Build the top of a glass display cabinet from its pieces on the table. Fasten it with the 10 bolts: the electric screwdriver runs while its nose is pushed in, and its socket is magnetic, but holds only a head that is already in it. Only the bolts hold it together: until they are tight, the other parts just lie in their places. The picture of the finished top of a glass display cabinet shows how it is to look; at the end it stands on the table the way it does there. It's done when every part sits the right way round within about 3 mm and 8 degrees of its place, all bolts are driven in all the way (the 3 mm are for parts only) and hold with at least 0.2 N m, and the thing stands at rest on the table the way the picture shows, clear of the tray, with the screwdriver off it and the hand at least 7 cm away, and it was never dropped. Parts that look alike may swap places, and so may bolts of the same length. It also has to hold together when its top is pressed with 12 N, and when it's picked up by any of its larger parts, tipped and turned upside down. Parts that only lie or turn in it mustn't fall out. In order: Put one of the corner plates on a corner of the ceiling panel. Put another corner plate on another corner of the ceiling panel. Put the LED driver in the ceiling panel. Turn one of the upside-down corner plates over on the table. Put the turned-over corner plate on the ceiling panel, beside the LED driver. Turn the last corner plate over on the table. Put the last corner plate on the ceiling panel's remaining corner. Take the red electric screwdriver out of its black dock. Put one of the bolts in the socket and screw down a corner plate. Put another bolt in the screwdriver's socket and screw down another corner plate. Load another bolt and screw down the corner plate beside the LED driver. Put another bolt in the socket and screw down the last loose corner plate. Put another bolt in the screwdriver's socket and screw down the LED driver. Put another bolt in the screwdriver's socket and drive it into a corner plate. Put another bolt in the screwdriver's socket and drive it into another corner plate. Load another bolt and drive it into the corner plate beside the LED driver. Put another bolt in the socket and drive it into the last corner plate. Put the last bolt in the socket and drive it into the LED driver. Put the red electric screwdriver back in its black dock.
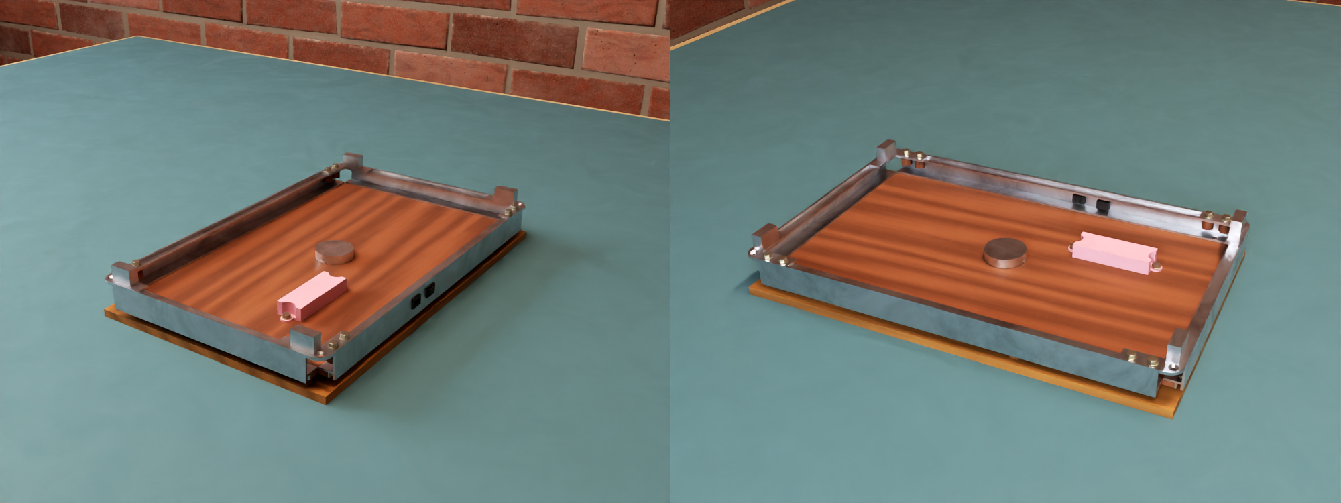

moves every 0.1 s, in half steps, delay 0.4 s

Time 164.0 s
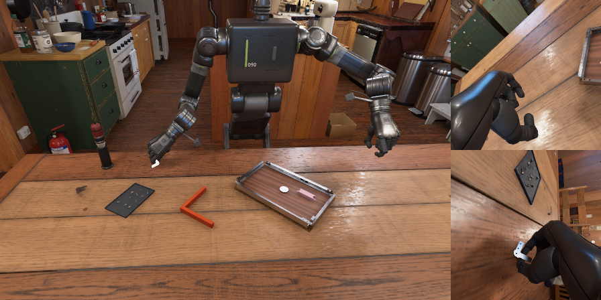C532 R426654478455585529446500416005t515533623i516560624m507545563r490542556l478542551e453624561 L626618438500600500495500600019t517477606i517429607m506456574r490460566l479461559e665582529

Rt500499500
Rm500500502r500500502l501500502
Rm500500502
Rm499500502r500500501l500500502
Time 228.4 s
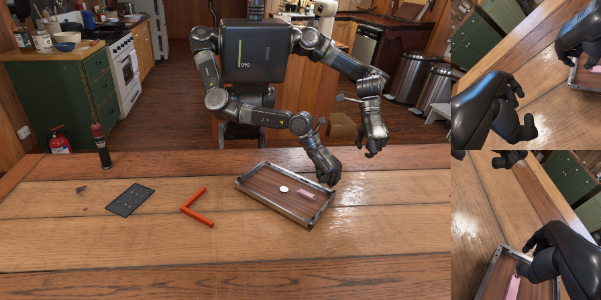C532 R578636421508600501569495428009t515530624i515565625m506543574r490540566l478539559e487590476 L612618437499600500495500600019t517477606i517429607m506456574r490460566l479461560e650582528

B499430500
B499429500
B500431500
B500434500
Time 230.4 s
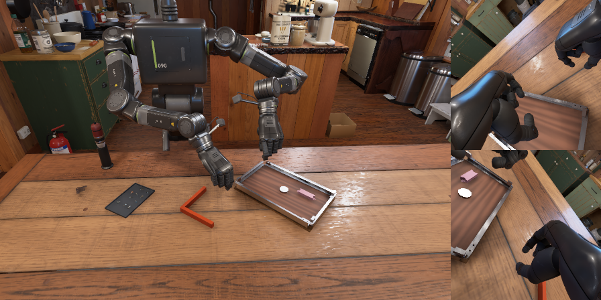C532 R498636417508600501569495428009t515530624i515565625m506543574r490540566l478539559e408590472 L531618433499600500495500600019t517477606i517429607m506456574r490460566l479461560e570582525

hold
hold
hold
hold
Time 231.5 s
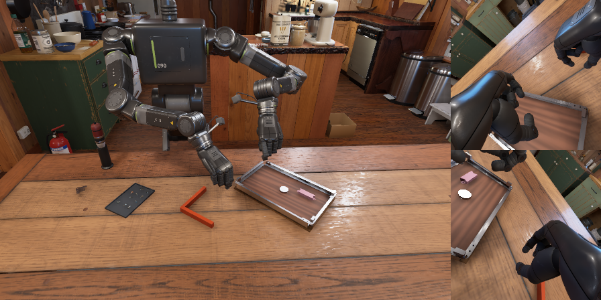C532 R498634418508600500569495428009t515530624i515565625m506543574r490540566l478539559e407589472 L531618433499600500495500600019t517477606i517429607m506456574r490460566l479461560e570582525

R442500497496472527500e476456480
R442500497498470528500
R443500499498470528500
R441500498499470526500
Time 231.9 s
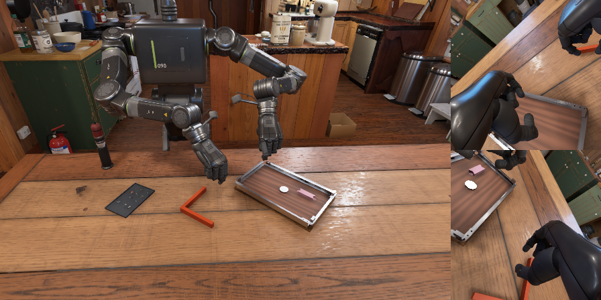C532 R490629417496600499578502437014t515526624i515567625m506543574r490540566l478539559e402580466 L531618433499600500495500600019t517477606i517429607m506456574r490460566l479461560e570582525

R438502499500470524500
R436502498501470525500e479482492
R434502499504468524500
R434500499504468524500
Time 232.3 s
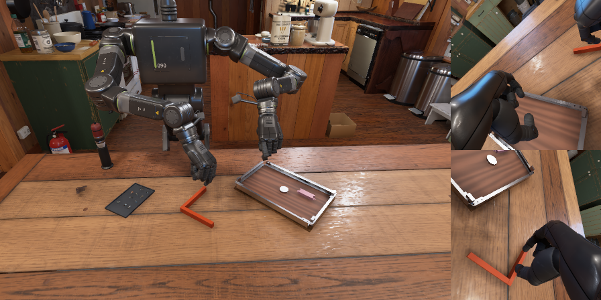C532 R478630416478597494587517454014t515526624i515567625m506543574r490540566l478539559e397574463 L531618433499600500495500600019t517477606i517429607m506456574r490460566l479461560e570582525

R432500498505466522500
R434502499505466522500
R432502498506468520500
R432502498506468520500
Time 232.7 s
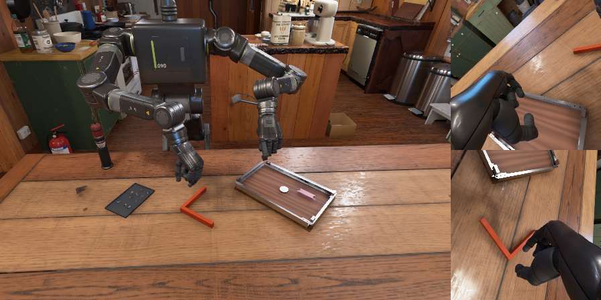C532 R465630415464593488591532473014t515526624i515568625m506543574r490540566l478539559e392571461 L531618433499600500495500600019t517477606i517429607m506456574r490460566l479461560e570582525

R429500499508466520500
R431500500511464519500e477486498
R431500500512466517500
R433502501513466515500
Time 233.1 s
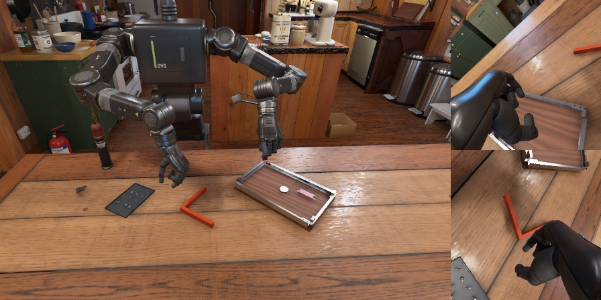C532 R450631414453586481588547498014t515526624i515567625m506543574r490540566l478539559e386569461 L531618433499600500495500600019t517477606i517429607m506456574r490460566l479461560e570582525

R429502504514466513500
R431502505514464513500
R429500506515464511500
R430500507517466510500
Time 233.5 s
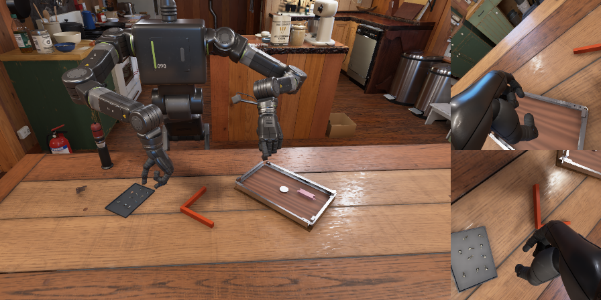C532 R436631413448582475579557522014t515526624i515567625m506543574r490540566l478539559e380567460 L531618433499600500495500600019t517477606i517429607m506456574r490460566l479461560e570582525

R431500505519466507500
R433502506520466505500
R434502508521466503500e476492504
R435500511521466503500
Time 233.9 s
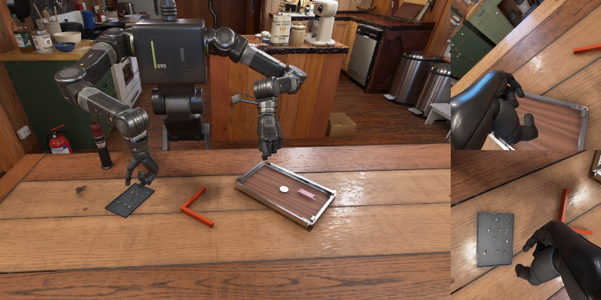C532 R424632413448581471568559543014t515526624i515567625m506543574r490540566l478539559e376567461 L531618433499600500495500600019t517477606i517429607m506456574r490460566l479461560e570582525

R437498512520466501500
R436502514521468499500e471494506
R439500517522468495500
R440498518523468493500
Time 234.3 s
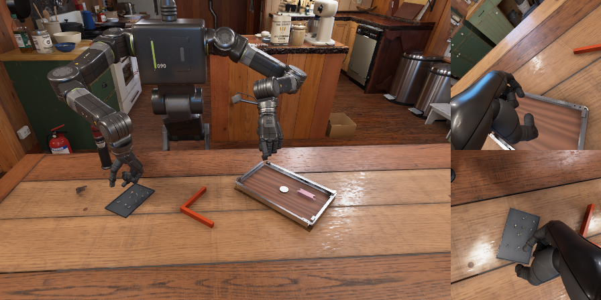C532 R412633414453583470553554565014t515526624i515568625m506543574r490540566l478539559e370566462 L531618433500600500495500600019t517477606i517429607m506456574r490460566l479461560e570582525

R442498519524470492500
R442500519523470489500
R445500518524470487500
R448500520523470484500
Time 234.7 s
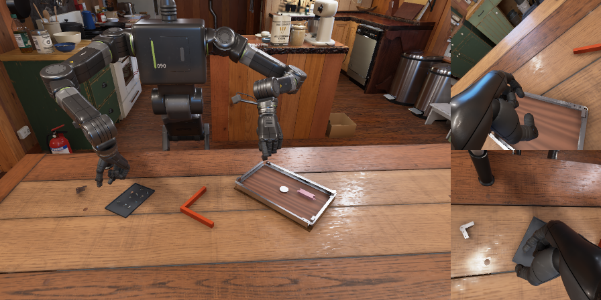C532 R400633417461588473537542583014t515526624i515568625m506543574r490540566l478539559e364565463 L531618433499600500495500600019t517477606i517429607m506456574r490460566l479461560e570582525

R452498521522474482500
R453500524521474479500
R457500526521476479500e474498512
R461502526519476478500
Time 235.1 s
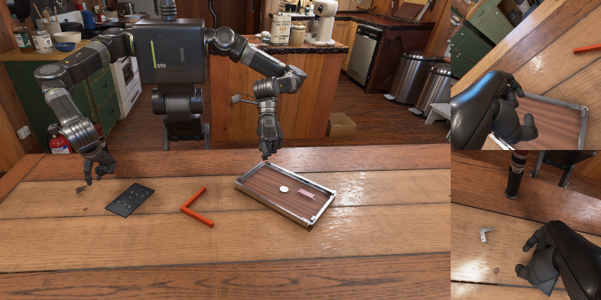C532 R390634421473594480521526594014t515526624i515568625m506543574r490540566l478539559e358565465 L531618433499600500495500600019t517477606i517429607m506456574r490460566l479461560e570582525

R465502521518480482500
R469504518514482485500
R479514512510488489500
R488522507
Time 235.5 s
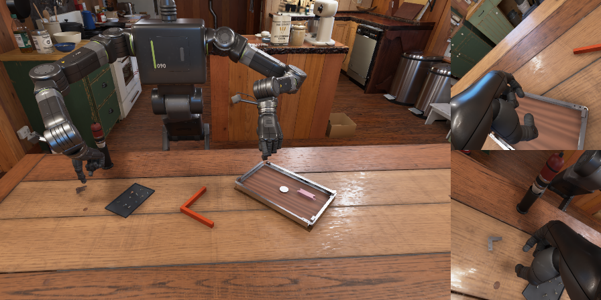C532 R381634426491599492504508600014t515526624i515567625m506543574r490540566l478539559e351565468 L531618433500600500495500600019t517477606i517429607m506456574r490460566l479461560e570582525

R496520503503498499500
hold
hold
hold
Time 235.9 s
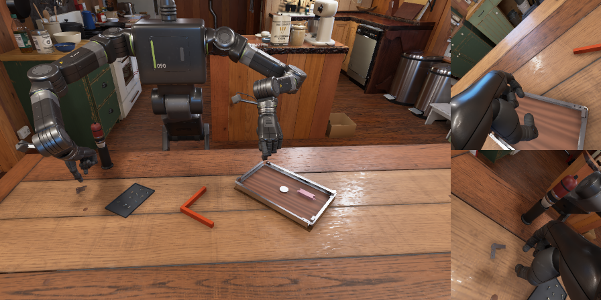C532 R377636429500600499496501600014t515526624i515568625m506543574r490540566l478539559e349567469 L531618433500600500495500600019t517477606i517429607m506456574r490460566l479461560e570582525

hold
hold
hold
hold
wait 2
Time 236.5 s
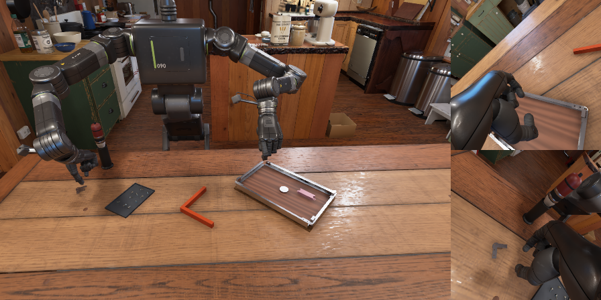C532 R377638429499600500495500600014t515526624i515567625m506543574r490540566l478539559e350568469 L531618433500600500495500600019t517477606i517429607m506456574r490460566l479461560e570582525

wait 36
B500499500
B500491500
B500476500
B499461500
B499453500
B499452500
B500460500
B500476500
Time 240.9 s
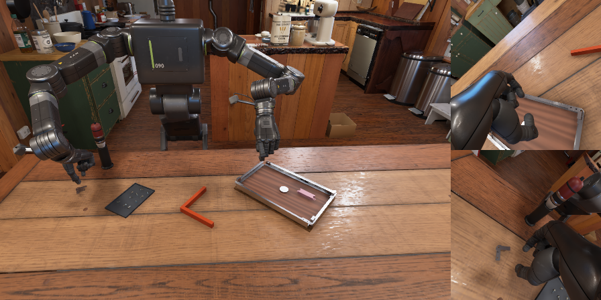C532 R370638428499600500495500600014t515526624i515568625m506543574r490540566l478539559e342568469 L524619433499600500495500600019t517477606i517429607m506456574r490460566l479461560e561582524

hold
hold
hold
hold
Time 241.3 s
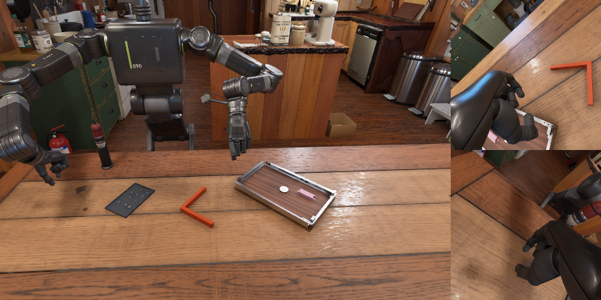C532 R350639428500600500495500600014t515526624i515567625m506543574r490540566l478539559e325568468 L504617432501600500495500600019t517477606i517429607m506456574r490460566l479461560e545582524

R488502503
hold
hold
hold
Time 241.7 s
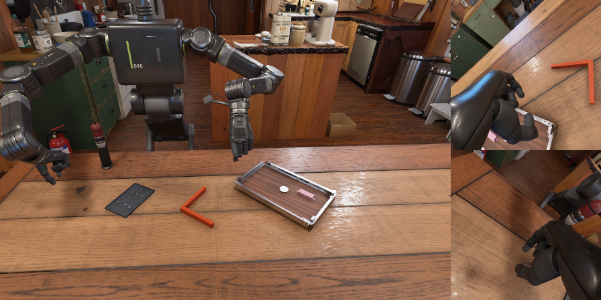C532 R353638428499600500495500600014t515526624i515567625m506543574r490540566l478539559e326568468 L508619432499600500495500600019t517477606i517429607m506456574r490460566l479461560e545582524

hold
hold
hold
R499500502t500502500i500499500
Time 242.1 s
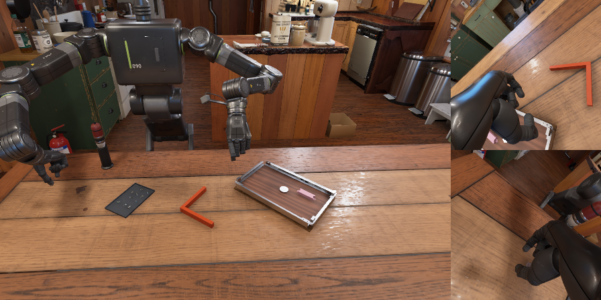C532 R352638428500600500495500600014t515526624i515568625m506543574r490540566l478539559e325568468 L506618432500600500495500600019t517477606i517429607m506456574r490460566l479461560e545582524

R508502506497494505500t500504500i500498500m500500499
R519506511497488512500t501508499i501494499m500500497r500500498l501500498
R534510516496480518500t501507498i501493498r500500497
R541512520494476522500t500498500i500500501m500500501r500500501l500500501
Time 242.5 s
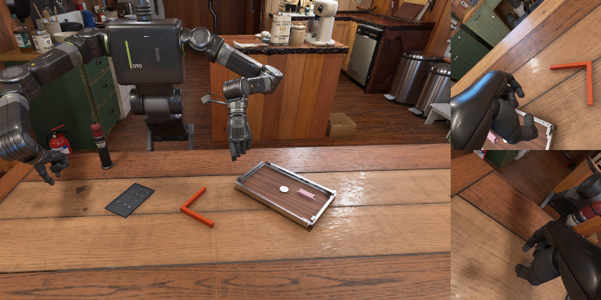C532 R352638428499600500495500600014t515526624i515567625m506543574r490540566l478539559e325568468 L506618432500600500495500600019t517477606i517429607m506456574r490460566l479461560e545582524

R545514522492474525500i499503501e535496483
R543516521492474525500e543490479
R543518521492474525500
R542518523493474523500e552494480
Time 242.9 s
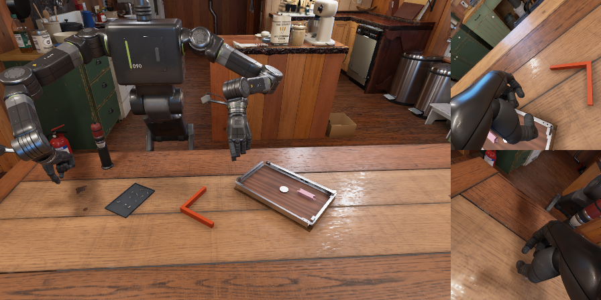C532 R356640430491600497486502599004t516534623i516561624m506543572r490540564l479539557e327569467 L506618432500600500495500600019t517477606i517429607m506456574r490460566l479461560e545582524

R539516521494478522500e553492481
R532512516496480518500
R525510512496484513500
R518510513497488512500
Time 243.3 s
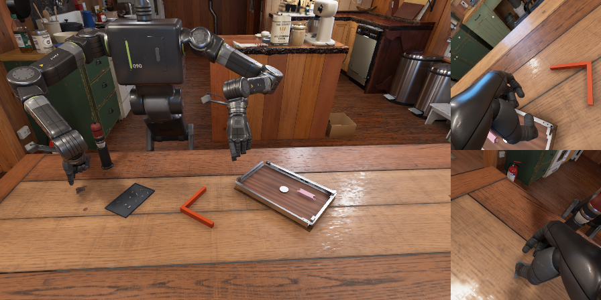C532 R365643434475596489468503595011t515528624i515565625m507543574r490540566l479539560e335568464 L506618432500600500495500600019t517477606i517429607m506456574r490460566l479461560e545582524

R509504509497492507500
hold
R497498501500500500500
R497498501
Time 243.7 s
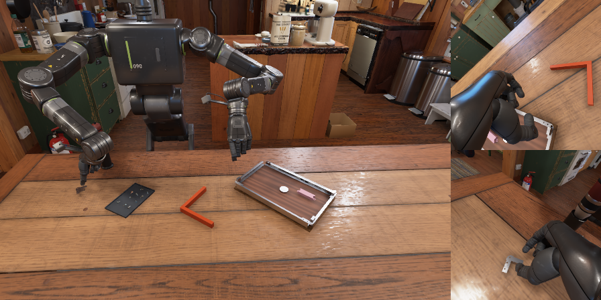C532 R371646436466592482455501589011t515528624i515565625m507543574r490540566l479539560e345568461 L506618432499600500495500600019t517477606i517429607m506456574r490460566l479461560e545582524

hold
hold
hold
hold
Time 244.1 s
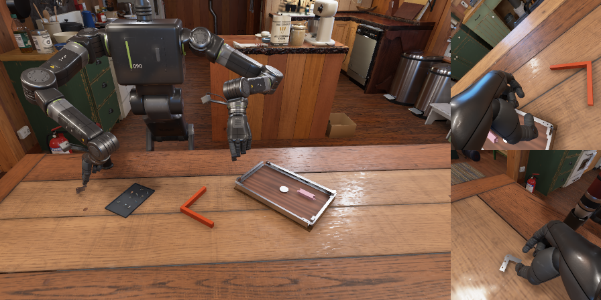C532 R372647437464591480453501588011t515528624i515565625m507543574r490540566l479539560e347568461 L506618432500600500495500600019t517477606i517429607m506456574r490460566l479461560e545582524

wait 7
R497500501
R488510497
R477524491
R475532492
R482534496
R491524500500498500500
hold
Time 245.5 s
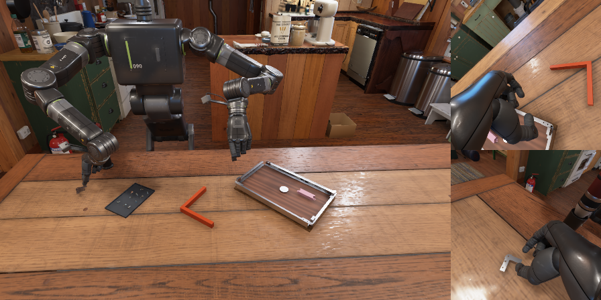C532 R371647437464591480453501588011t515528624i515565625m507543574r490540566l479539560e347569461 L506618432499600500495500600019t517477606i517429607m506456574r490460566l479461560e545582524

hold
hold
hold
R497500501
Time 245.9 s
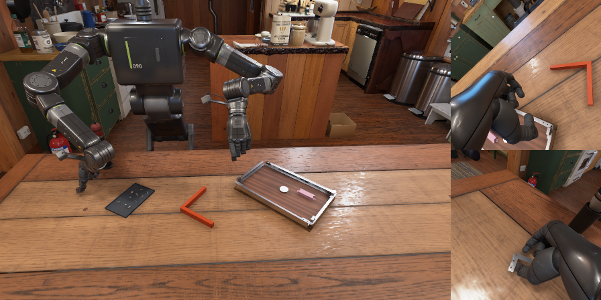C532 R368654435464591480453500588011t515528624i515565625m507543574r490540566l479539560e347572462 L506618432500600500495500600019t517477606i517429607m506456574r490460566l479461560e545582524

R497502501
R499506502
R499506502
R499506502
R499506502
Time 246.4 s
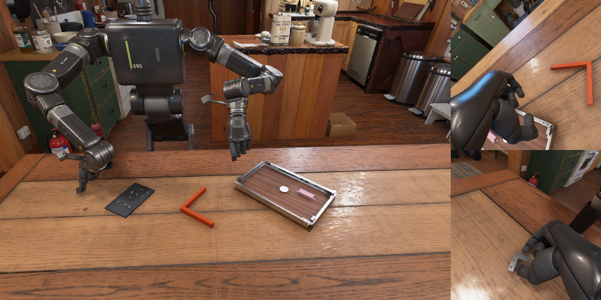C532 R368654435464591480453500588011t515528624i515565625m507543574r490540566l479539560e347572462 L506618432500600500495500600019t517477606i517429607m506456574r490460566l479461560e545582524

R497498501
R497498501
R497498501
hold
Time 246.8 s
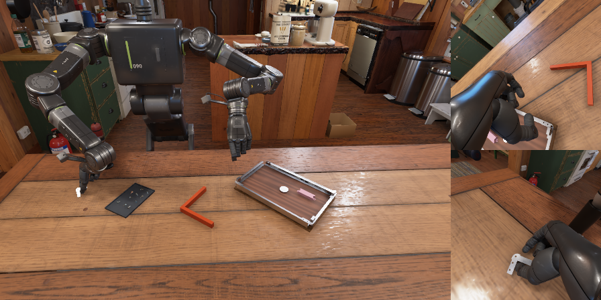C532 R368655435464591480453500588011t515528624i515565625m507543574r490540566l479539560e347573462 L506618432499600500495500600019t517477606i517429607m506456574r490460566l479461560e545582524

hold
hold
hold
Rt500505500i501495500
R499498502
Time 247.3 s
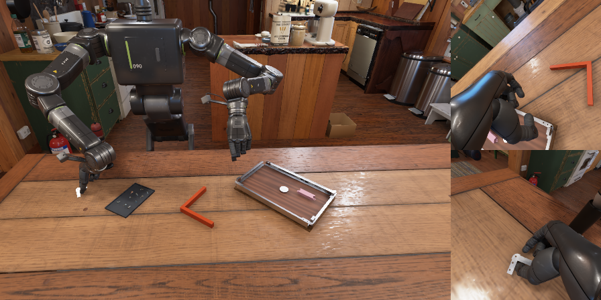C532 R368655435464591480453500588011t515528624i515565625m507543574r490540566l479539560e347573462 L506618432499600500495500600019t517477606i517429607m506456574r490460566l479461560e545582524

hold
Rt500504499i500496499m500500499r500500499
Rt501508498i501493498m500500497r500500497l500500498
Rt500509497i501491497l501500497
Rt500506498i501495498m500500497r500500497
Rt500505498i501495498m500500497r500500497l501501497
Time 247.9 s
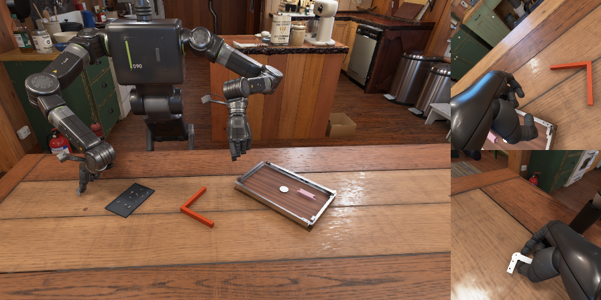C532 R368655435464591480453500588005t515532624i516561625m507543574r490540566l479539560e347573462 L506618432499600500495500600019t517477606i517429607m506456574r490460566l479461560e545582524

Rm500500497r500500497
Rm500500497r500500497l500500498
Rt501505499m500500497r500500497l500500498
Rm500500497l500500498
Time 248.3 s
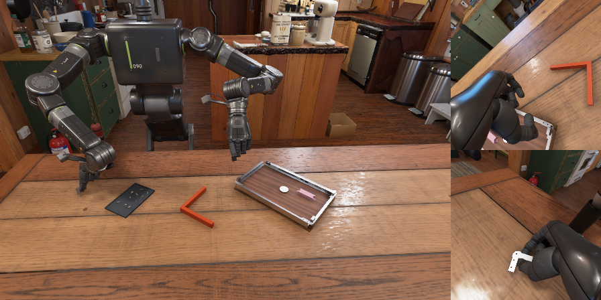C532 R368655435464591480453500588000t515537623i516557624m507544571r490540563l479539557e347573462 L506618432499600500495500600019t517477606i517429607m506456574r490460566l479461560e545582524

Rm500500497r500501497l500501498
Rm500500497l500501498
R499496502i500494499
R499490502m500501498r499501499l500501499
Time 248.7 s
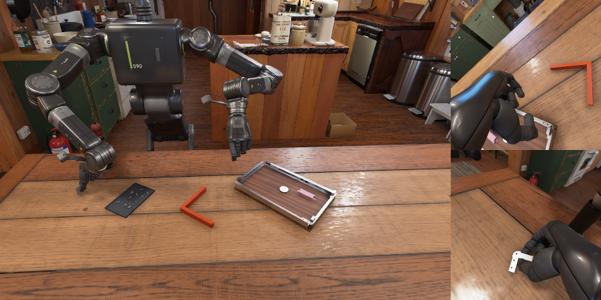C532 R368655435464591480453500588000t516537623i517557624m507544567r490540559l479540554e347573462 L506618432499600500495500600019t517477606i517429607m506456574r490460566l479461560e545582524

R499486502502508496500i501494498l500501499
R500490500504522491500t500507499i501493498r499501499
R498494499504534487500r500501499
R496496498504538487500t501507498
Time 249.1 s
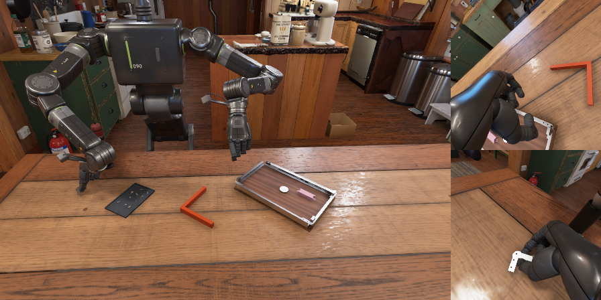C532 R368655435464591480453500588000t516537623i516557624m507544564r491541557l479541552e347573462 L506618432499600500495500600019t517477606i517429607m506456574r490460566l479461560e545582524

R496496498503538484500t501508497i501492497
R496496498503538484500i501491497r500501500
R496496500503538484500
R496498500501538485500t501508498
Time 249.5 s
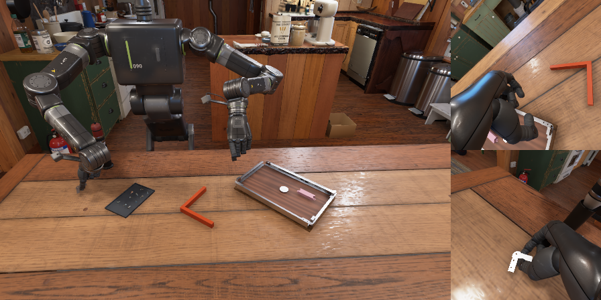C532 R368653435466593487464500593000t515537624i516556625m507545563r490542556l478542551e346573462 L506618432499600500495500600019t517477606i517429607m506456574r490460566l479461560e545582524

R496498500499538484500
R496498500499538484500e466500510
R496498500499538484500
R496496500497538483500
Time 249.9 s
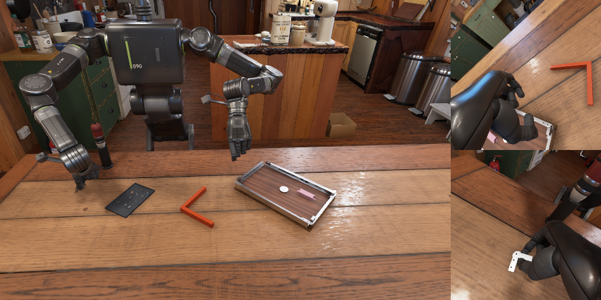C532 R368653435475597498493500600000t516537623i516556625m507545563r490543556l478542551e341575464 L506618432499600500495500600019t517477606i517429607m506456574r490460566l479461560e545582524

R495496502494538484500
R495496502494538484500
R495496502494538484500
R495496502494538484500
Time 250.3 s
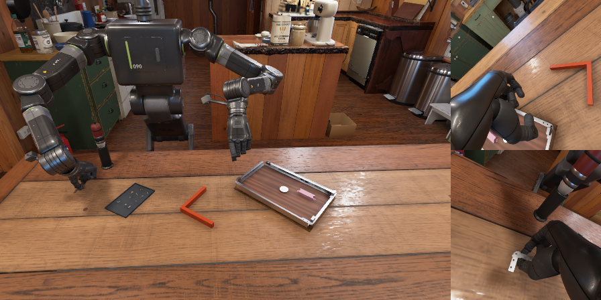C532 R368653435484599502516501599000t516537624i516556625m507545563r490543556l478542551e336575466 L506618432499600500495500600019t517477606i517429607m506456574r490460566l479461560e545582524

R495498502492538485500
R495498502491538487500e450496531
R496498505491538487500
R496496503488538488500
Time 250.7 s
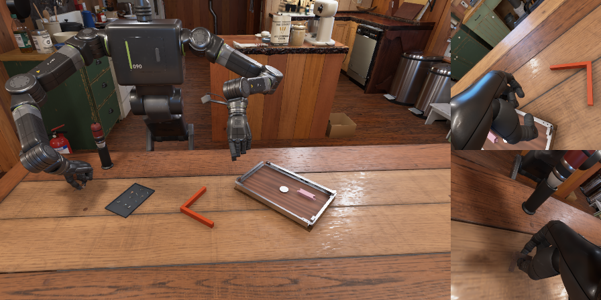C532 R368652435497600501544501590000t516537624i516556625m507545563r490543556l478542551e324576472 L506618432499600500495500600019t517477606i517429607m506456574r490460566l479461560e545582524

R497498505488538488500
R497498505487538489500
R497498505487538489500
R497498505487538489500
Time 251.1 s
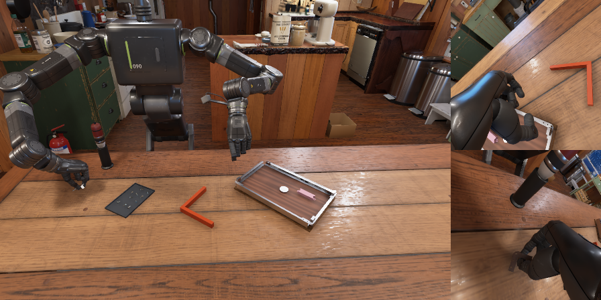C532 R367652435504600496564501577000t516537624i516556625m507545563r490543556l478542551e316576476 L506618432500600500495500600019t517477606i517429607m506456574r490460566l479461560e545582524

R499498506486538491500
R500500504486538493500
R500498504486538493500e466488539
R500498504486536493500
